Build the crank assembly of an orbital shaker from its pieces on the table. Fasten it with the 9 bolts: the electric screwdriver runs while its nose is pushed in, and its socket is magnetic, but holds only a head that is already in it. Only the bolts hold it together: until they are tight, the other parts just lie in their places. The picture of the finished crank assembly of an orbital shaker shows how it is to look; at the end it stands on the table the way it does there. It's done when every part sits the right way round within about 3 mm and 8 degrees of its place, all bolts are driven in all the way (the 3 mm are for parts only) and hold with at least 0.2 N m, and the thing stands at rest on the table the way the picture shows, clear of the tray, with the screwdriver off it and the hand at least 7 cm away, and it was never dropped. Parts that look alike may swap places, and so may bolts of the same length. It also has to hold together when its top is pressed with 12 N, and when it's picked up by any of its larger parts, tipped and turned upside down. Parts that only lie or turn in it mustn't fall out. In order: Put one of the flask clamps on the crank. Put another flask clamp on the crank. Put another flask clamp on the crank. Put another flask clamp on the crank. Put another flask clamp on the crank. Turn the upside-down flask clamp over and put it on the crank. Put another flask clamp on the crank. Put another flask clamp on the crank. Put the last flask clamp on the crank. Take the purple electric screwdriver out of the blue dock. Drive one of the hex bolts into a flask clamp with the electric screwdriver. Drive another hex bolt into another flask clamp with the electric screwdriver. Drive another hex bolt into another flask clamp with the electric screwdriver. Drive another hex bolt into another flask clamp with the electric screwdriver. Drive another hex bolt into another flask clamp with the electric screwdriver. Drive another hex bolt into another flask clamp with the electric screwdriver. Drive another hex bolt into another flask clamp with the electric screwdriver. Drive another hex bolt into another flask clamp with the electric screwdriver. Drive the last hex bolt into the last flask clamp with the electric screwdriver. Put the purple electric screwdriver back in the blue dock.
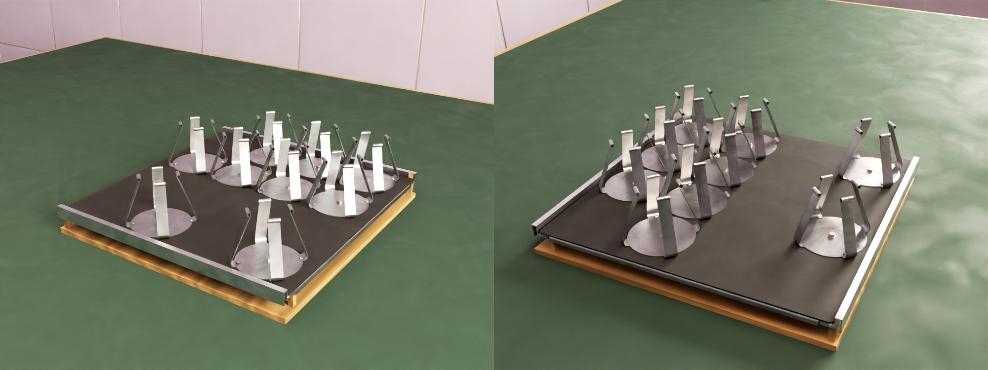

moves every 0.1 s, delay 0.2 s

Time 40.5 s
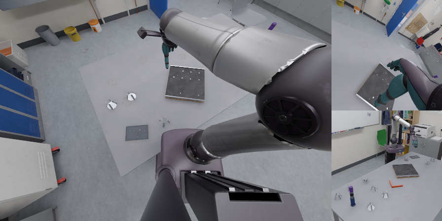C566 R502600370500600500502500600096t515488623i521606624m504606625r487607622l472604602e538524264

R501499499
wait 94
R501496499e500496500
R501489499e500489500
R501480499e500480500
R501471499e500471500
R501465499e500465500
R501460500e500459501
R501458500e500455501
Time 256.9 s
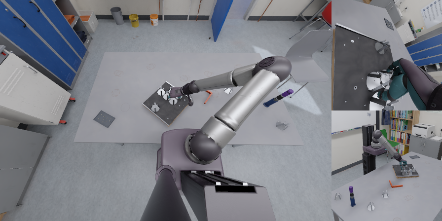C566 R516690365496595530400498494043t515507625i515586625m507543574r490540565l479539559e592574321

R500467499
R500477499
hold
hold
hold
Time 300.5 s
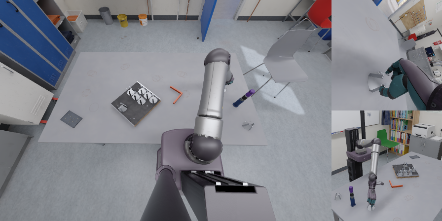C566 R629699398526595484551500586025t515519625i515575626m506544574r490540566l479539560e554585345

R500497499t501512498i501490499m500500497r500500497
R500491499i501489498m500500497r500500497l500500498
R497483498m500500497l500500498
R489473496500499500500m500500497r500500497l500500498
R477469493500498500500i501489498m500500497l501501498
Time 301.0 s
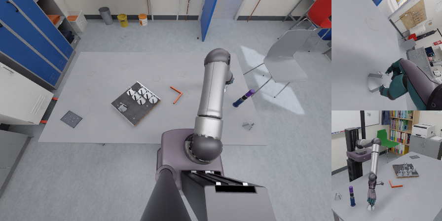C566 R629698398526595484551500586024t515520624i515573625m506544570r490540562l479539556e554585345

R462471489500496500500m500500497r500501497l500501498
R450477484500495500500m500500497l500501498
R440482482500493500500t500512498m500500497r500501498l500501498
R435485481500493500500m500501498r500501498e496458475
R433487480500493500500
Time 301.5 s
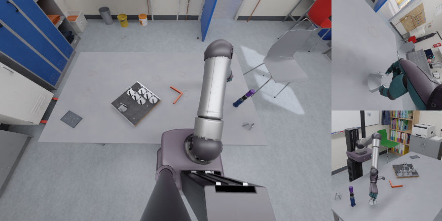C566 R619688396527595485548500588023t515520624i515573625m506544565r490541558l479540553e549571340

R433488479499493500500r499501499l500501499
R433488479499493501500r499501499
R433488481499493501500
R433489482500493501500r500501499e473479482
R434489482500493500500
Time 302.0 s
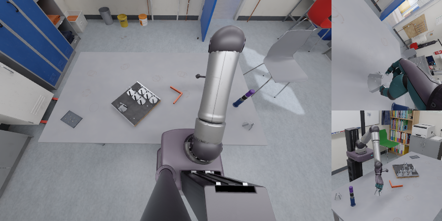C566 R592682389529595488539499592024t515520624i515573625m506545563r490542556l478542551e545556331

R434490481500493500500
R434490480500493500500
R434491480500493500500
R434491480500493500500e470487482
R434492481499493500500
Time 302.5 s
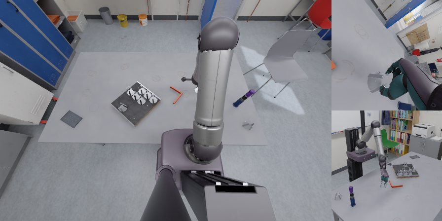C566 R565678382530595491530499595024t515520624i515573625m506545563r490543556l478542551e533548324

R433493481499493500500
R432493480499493500500
R432493480500493500500
R433494480500493501500
R434495481500493501500
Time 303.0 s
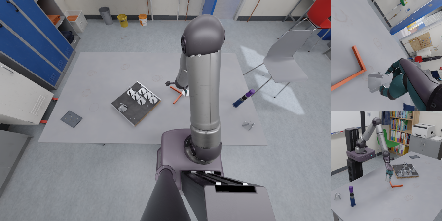C566 R538675375531595494521500598024t515520624i515573625m506545563r490543556l478542551e521544316

R434496482500493500500
R433497482500493500500t501511498
R433497482500493500500
R433497481500493500500
R434497480500493500500
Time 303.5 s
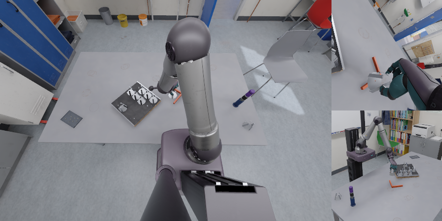C566 R510673368531595497511499599023t515520624i515573625m506545563r490543556l478542551e512543310

R434499479499493500500
R433500478499493501500
R434501479500493501500
R438503480500493501500
R447505483500494500500
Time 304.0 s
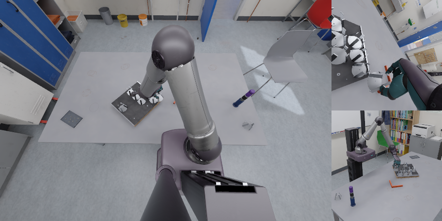C566 R483673361531595500501500600023t515520624i515573625m506545563r490543556l478542551e503545308

R461506488500496500500
R475505493
R488503496
R496501498500499501500
hold
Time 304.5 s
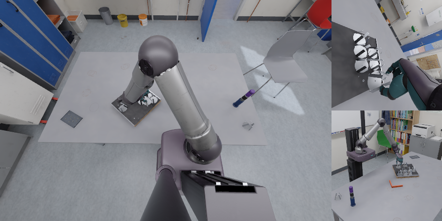C566 R463675355531595502494500600023t515520624i515573625m506545563r490543556l478542551e495550308

hold
hold
hold
hold
hold
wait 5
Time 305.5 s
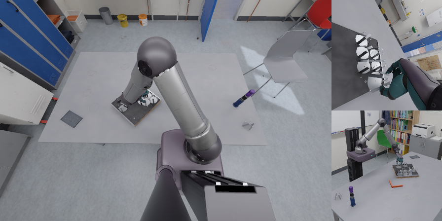C566 R461675355530595502493500600023t515520624i515573625m506545563r490543556l478542551e495550308

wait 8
R501498499
R501493499
R501486500
R501479500500495500500
R502475499500489500500
R502480498501478500500
R502487498501469500500e517483487
R502496498501462500500
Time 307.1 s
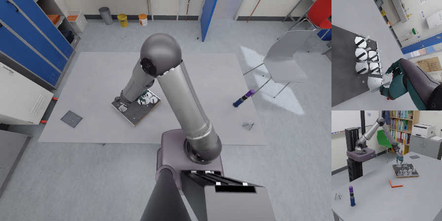C566 R461670355530595504488500599023t515520624i515573625m506545563r490543556l478542551e498547307

R502500497500459500500
R503502496500457500500
R504503495500457500500
R505503496500457500500
R504503496499457501500
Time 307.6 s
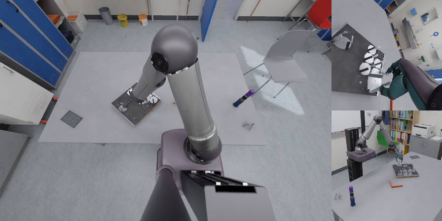C566 R461667356525595519442499581023t515520624i515573625m506545563r490543556l478542551e505541303

R504503497499457501500
R503503498499456501500
R503502499500456502500
R503501500500456502500
R504500501500457502500
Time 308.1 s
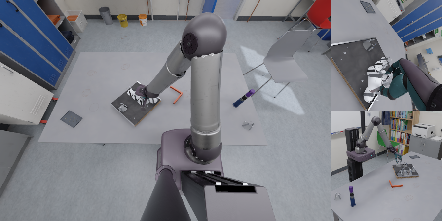C566 R462669355510595529406500534023t515520624i515572625m506545563r490543556l478542551e524543316

R503500502500457502500
R504500503500457502500e566559534
R504500503500457503500
R503500503500457503500
R502501503499457502500
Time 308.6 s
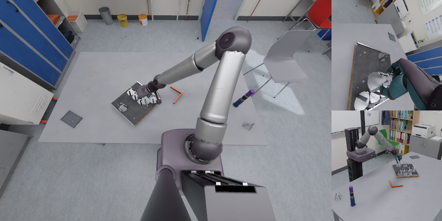C566 R462670354491595529404500473023t515520624i515572625m506545563r490543556l478542551e554560332

R502502502499457501500e505547521
R502502502499457500500
R502502501499457500500
R502502501499457500500
R502503501499457500500
